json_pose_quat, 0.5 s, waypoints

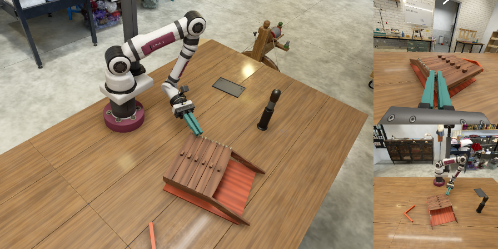R 322 95 92, 93 -32 -18, -32 -95 2, 6. Camera 682 -484 829, -41 56 -72, 75 65 8
{"arm": {"position": [0.322, 0.095, 0.092], "rotation": [0.113, 0.757, -0.120, 0.632], "gripper": 0.006}}

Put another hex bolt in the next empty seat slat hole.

{"arm": {"position": [0.322, 0.095, 0.089], "rotation": [0.114, 0.757, -0.120, 0.632], "gripper": 0.000}}
